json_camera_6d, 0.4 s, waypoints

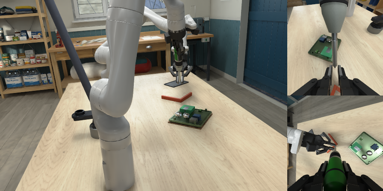R 161 -194 1092, 16 66 74, 21 71 -68, 37. L 191 -87 1243, -8 91 -40, -98 0 21, 14. Camera 1265, -7 -94 -34
{"right": {"position": [0.161, -0.194, 1.092], "rotation": [0.965, -0.263, 0.024, 0.209, 0.705, -0.677], "gripper": 0.037}, "left": {"position": [0.191, -0.087, 1.243], "rotation": [-0.189, -0.407, -0.894, -0.978, 0.000, 0.207], "gripper": 0.014}}

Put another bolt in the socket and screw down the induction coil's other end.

{"right": {"position": [0.161, -0.195, 1.090], "rotation": [0.963, -0.267, 0.023, 0.211, 0.702, -0.680], "gripper": 0.028}, "left": {"position": [0.192, -0.089, 1.245], "rotation": [-0.189, -0.408, -0.893, -0.979, 0.001, 0.206], "gripper": 0.014}}
